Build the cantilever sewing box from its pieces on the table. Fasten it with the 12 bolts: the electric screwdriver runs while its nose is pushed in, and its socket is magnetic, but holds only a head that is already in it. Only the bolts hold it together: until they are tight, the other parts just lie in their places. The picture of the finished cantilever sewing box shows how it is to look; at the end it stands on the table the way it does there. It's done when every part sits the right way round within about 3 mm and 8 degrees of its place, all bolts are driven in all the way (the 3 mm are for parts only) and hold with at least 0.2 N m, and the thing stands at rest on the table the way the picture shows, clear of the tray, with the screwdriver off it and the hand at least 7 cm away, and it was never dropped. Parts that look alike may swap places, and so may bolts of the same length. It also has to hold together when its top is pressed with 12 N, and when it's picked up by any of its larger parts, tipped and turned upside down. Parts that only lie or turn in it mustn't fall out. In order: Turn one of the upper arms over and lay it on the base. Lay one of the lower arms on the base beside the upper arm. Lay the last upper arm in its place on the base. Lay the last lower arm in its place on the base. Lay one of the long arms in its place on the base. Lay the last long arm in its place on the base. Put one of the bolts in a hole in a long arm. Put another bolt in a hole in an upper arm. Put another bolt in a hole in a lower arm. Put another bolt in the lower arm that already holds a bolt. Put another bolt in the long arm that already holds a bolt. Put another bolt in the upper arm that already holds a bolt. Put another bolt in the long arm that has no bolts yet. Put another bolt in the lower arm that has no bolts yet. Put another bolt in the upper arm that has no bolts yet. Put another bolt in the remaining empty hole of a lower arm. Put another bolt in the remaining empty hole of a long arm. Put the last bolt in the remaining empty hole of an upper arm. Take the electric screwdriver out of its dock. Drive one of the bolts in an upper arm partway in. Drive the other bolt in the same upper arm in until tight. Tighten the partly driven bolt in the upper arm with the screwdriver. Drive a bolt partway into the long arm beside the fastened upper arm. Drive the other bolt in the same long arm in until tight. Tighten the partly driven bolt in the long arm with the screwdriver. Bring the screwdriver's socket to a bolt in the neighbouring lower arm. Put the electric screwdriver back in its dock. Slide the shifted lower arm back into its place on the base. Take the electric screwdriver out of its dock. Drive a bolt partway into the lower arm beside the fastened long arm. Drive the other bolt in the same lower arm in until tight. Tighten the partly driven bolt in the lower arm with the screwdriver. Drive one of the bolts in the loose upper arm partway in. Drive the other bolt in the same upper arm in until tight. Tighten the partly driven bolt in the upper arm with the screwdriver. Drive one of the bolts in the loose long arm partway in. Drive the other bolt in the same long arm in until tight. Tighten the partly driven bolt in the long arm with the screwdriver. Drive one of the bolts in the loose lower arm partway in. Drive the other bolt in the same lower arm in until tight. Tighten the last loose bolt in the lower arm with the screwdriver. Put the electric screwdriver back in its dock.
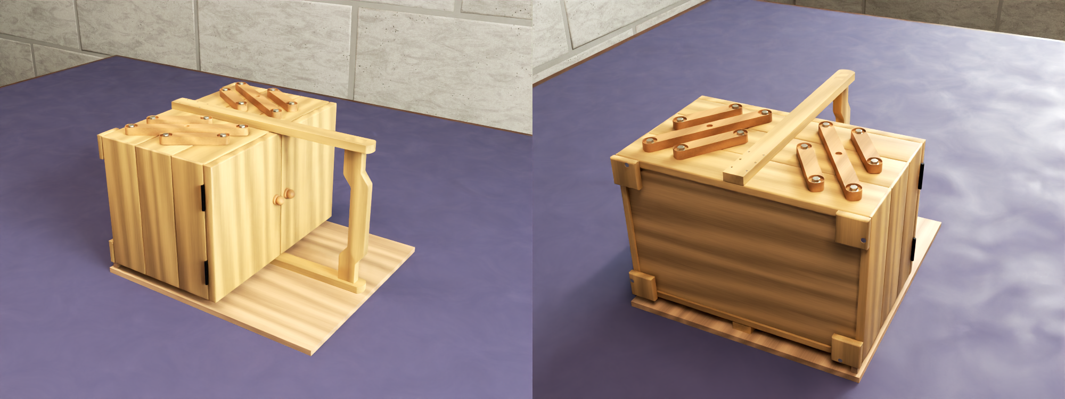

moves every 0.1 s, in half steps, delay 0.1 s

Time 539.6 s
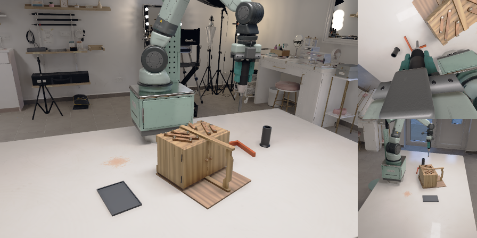C520 R558553493500600500402500478035e507457544

R590504562502474500500
R589512568502474498500
R587532579500474498500
R582552582500476500500
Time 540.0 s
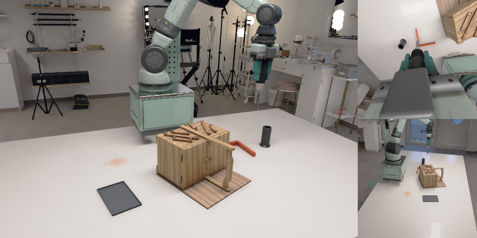C520 R578555506500600500409500459035e517462546

R576566585500476500500
R566570575500480498500
R546566557500486498500
R526558533500492500500
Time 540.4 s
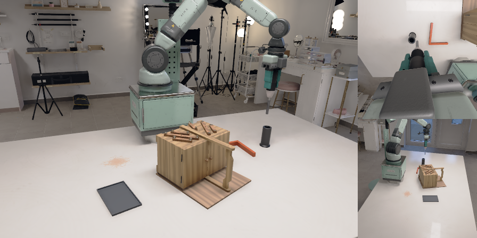C520 R595568523500600500417500444035e529470552

R511536512
R503520503
hold
hold
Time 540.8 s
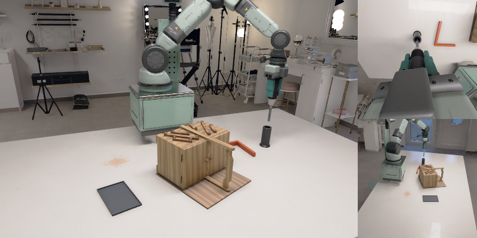C520 R598577528500600500419500441035e534475553

hold
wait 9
R500500500
R498506502
R498514502
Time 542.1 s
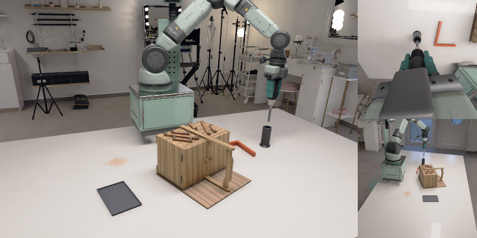C520 R598577527500600500419500442035e534475553

R498524500
R500532498
R500540500e517518504
R500544500
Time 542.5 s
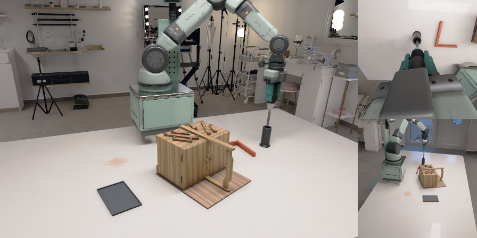C520 R598582528500600500419500442035e536477553

R500548500
R500550498
R500548500
R500546502
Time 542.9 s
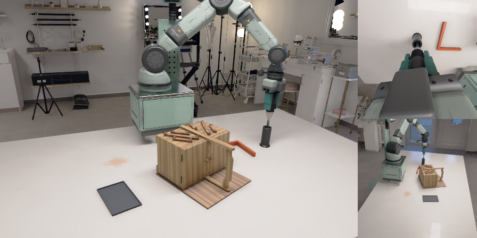C520 R598593528500600500419500442035e540482553

R500540500
R500534498
R500526500
R500518502
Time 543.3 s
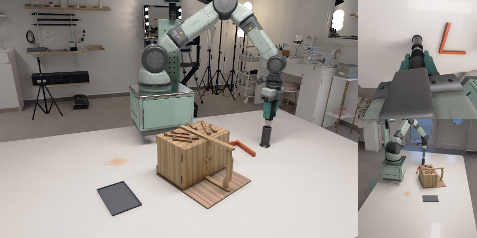C520 R598602528500600500419500441035e544487552

R500512500
R498508498
R500504498
R502504498
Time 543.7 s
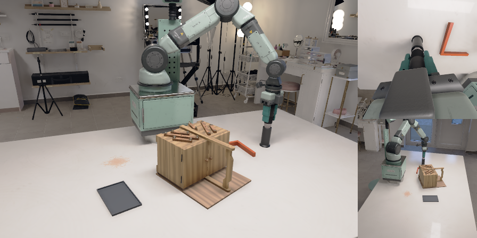C520 R598605528500600500419500441035e546489551

hold
hold
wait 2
R502502498500500498525
R502504498
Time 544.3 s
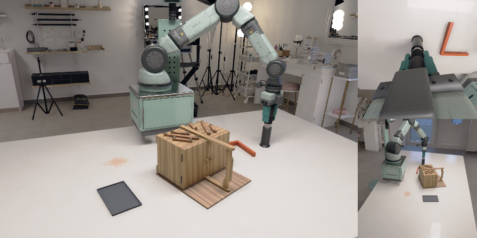C520 R598605528499600501419500441035e546489551

hold
hold
hold
hold
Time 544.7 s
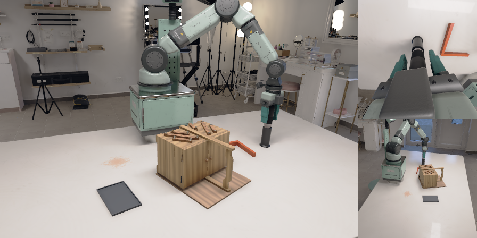C520 R598605528500600500419500441060e546489551

hold
R498500500
R498492500
R498470500
R500446500
R500430500
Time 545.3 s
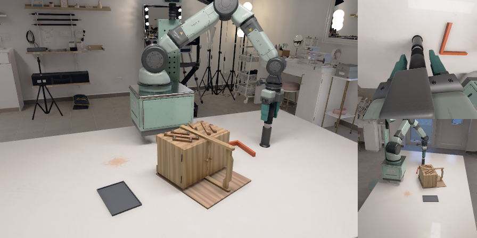C520 R598599528500600500419501441060e543485551

R500426500
R500424500e470466513
R500428498
R500444502
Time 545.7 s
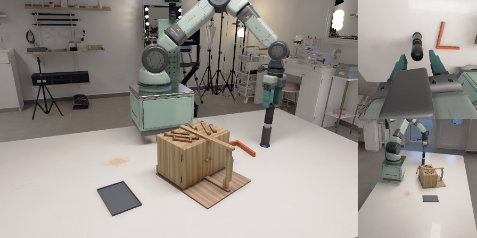C520 R598585528500600500419501441060e538479553

R500464500
R500482500
hold
hold
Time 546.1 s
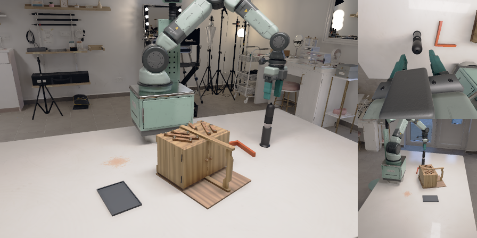C520 R598578528500600500419500442060e534476553

hold
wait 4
R497500497500496500500
R492500490500490500470
R477500472500476500500
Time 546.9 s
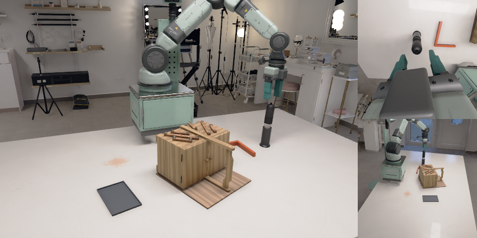C520 R598578527500600500420500440060e534475553

R462502451500460500500
R447502438500446500500
R442500433500440500500
R436500434500436500500
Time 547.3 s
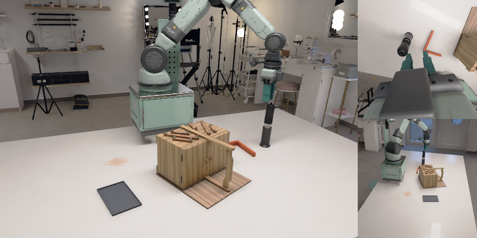C520 R589579516500600500443500418030e531472546

R432500435500434500500
R432498442500436500500
R430498442498434500500
R429500446498434500500
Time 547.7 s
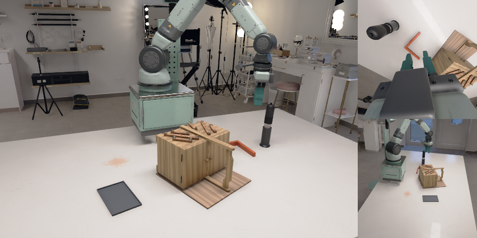C520 R574579503500600500488500401030e523467535

R428500455500436500500
R427498459500436500500e459482474
R428498461500434500500
R427500465500434502500
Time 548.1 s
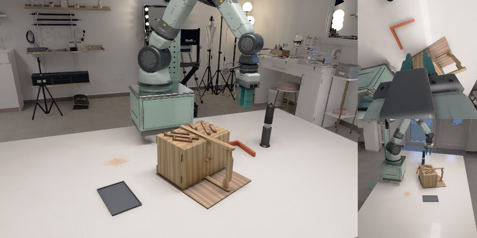C520 R559579493500600500535500406030e513462528

R425502468498434502500
R424500474498436500500
R425500478500436500500
R424498482500434500500
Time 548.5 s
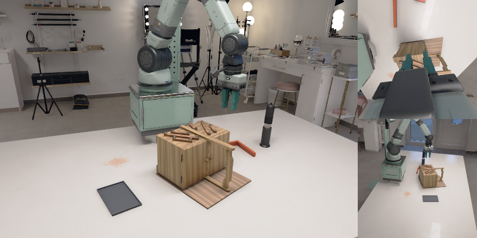C520 R542579487500600499575500434030e504459523

R429500485500436500500
R428500489500436500500
R429500493500434500500
R427500496500434502500
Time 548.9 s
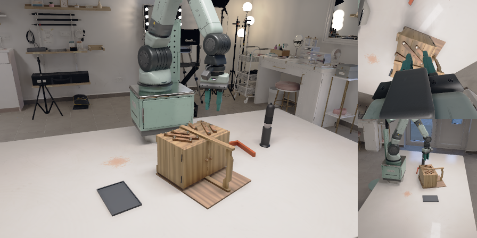C520 R527579484500600499597500476030e493456521

R430500497498436500500
R437508502500440500500
R446520504500446500500
R462538504500462502500
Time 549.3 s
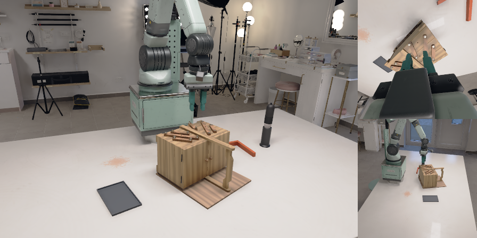C520 R513580484500600499598500522030e485454522

R480548502500482502500
R492542502500494500500
R498526500
R500512500e501506485
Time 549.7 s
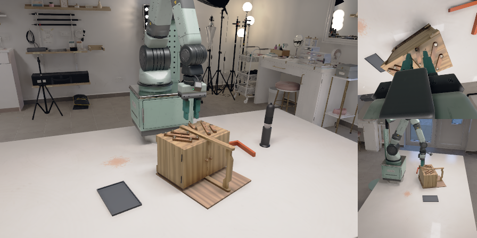C520 R509588485500600499594500535030e486457515

hold
R500502500
hold
hold
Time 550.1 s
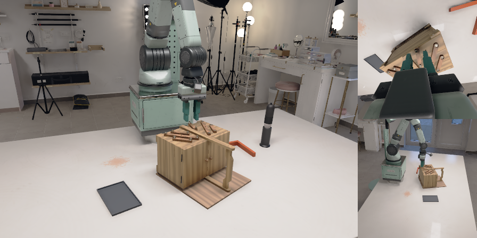C520 R509590485500600499594500534030e486457513

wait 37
R500500500500500500491
hold
R500502500
R500506500e495504489
R500510500
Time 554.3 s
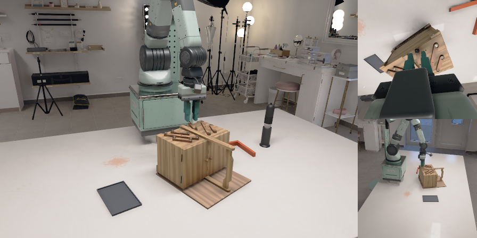C520 R509590485500600499594500534021e486458513

R500514500
R500516500
R500516500
R500512500
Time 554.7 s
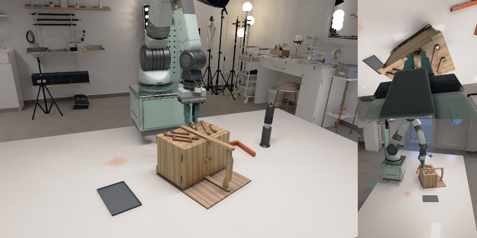C520 R509593485500600499594500534021e487459510

R500510500
R500508500
R500506500
R500504500
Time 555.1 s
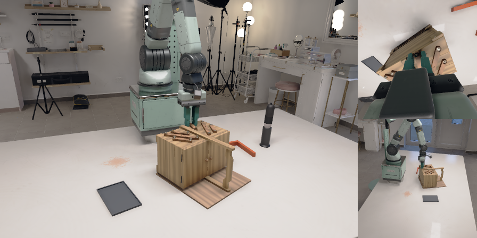C520 R509595485500600499594500534021e488460508

hold
R500502500502500500500
hold
hold
